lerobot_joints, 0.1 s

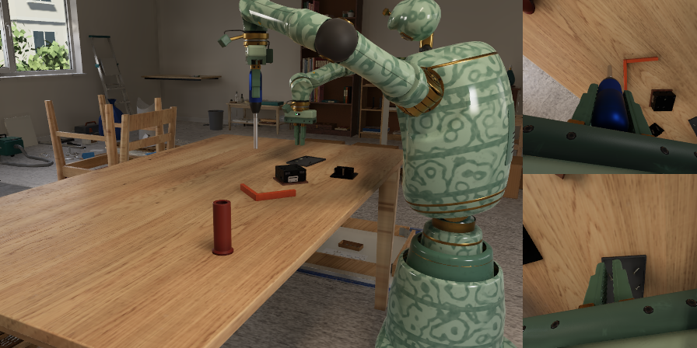R joints 119 24 -115 88 -99 85 -54, 564 -119 98, -1 1 -100, 100 -3 -1, 10. L joints 150 58 -116 91 -115 131 13, 502 379 321, 0 1 -100, 50 -86 -1, 34. Torso joints 209. Base. Camera -71 1533 427, 42 -87 -25, -90 -43 0
{"right_j1.pos": 119.0, "right_j2.pos": 23.7, "right_j3.pos": -115.3, "right_j4.pos": 88.1, "right_j5.pos": -99.3, "right_j6.pos": 84.6, "right_j7.pos": -53.9, "right_grip.pos": 9, "left_j1.pos": 149.8, "left_j2.pos": 58.4, "left_j3.pos": -115.7, "left_j4.pos": 91.2, "left_j5.pos": -115.0, "left_j6.pos": 131.0, "left_j7.pos": 13.1, "left_grip.pos": 31, "t1.pos": 209.5, "forward.pos": 0.0, "left.pos": 0.0, "turn_left.pos": 0.0}

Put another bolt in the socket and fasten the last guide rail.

{"right_j1.pos": 119.8, "right_j2.pos": 29.0, "right_j3.pos": -117.8, "right_j4.pos": 88.0, "right_j5.pos": -99.3, "right_j6.pos": 84.3, "right_j7.pos": -70.5, "right_grip.pos": 9, "left_j1.pos": 149.9, "left_j2.pos": 58.4, "left_j3.pos": -115.7, "left_j4.pos": 91.1, "left_j5.pos": -114.9, "left_j6.pos": 131.1, "left_j7.pos": 13.0, "left_grip.pos": 0, "t1.pos": 209.6, "forward.pos": 0.0, "left.pos": 0.0, "turn_left.pos": 0.0}
